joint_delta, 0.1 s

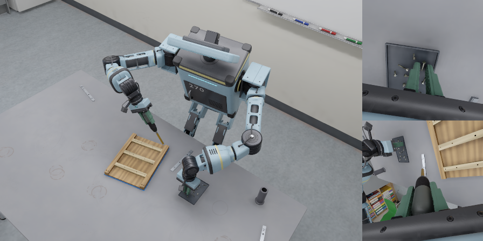R joints 106 50 -68 111 -74 75 59, 473 -133 1017, 0 57 -82, 0 -82 -57, 31. L joints 102 25 -94 72 -100 77 38, 588 165 777, 0 0 -100, -17 -99 0, 13. Torso joints 409. Base. Camera 1486 517 2212, -65 -30 -70, -48 87 7

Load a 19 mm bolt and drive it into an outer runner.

R500500501499501500499469 L495497499493498495497500 B500500500
